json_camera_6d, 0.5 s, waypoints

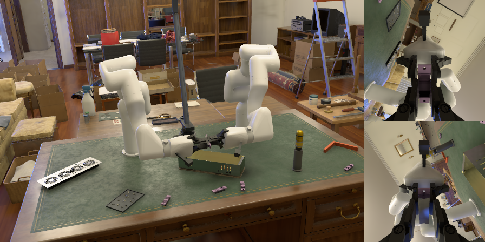R 89 100 1561, 97 -12 19, -6 70 71, 26. L 140 87 1578, -97 13 -20, 5 -70 -71, 16. Camera 856, -5 -93 -36
{"right": {"position": [0.089, 0.100, 1.561], "rotation": [0.222, 0.702, -0.677, -0.055, 0.702, 0.710], "gripper": 0.026}, "left": {"position": [0.140, 0.087, 1.578], "rotation": [0.238, 0.701, -0.672, 0.054, -0.700, -0.712], "gripper": 0.016}}

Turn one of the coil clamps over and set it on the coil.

{"right": {"position": [0.089, 0.100, 1.562], "rotation": [0.221, 0.702, -0.677, -0.055, 0.702, 0.710], "gripper": 0.001}, "left": {"position": [0.140, 0.087, 1.578], "rotation": [0.238, 0.702, -0.672, 0.055, -0.700, -0.712], "gripper": 0.000}}
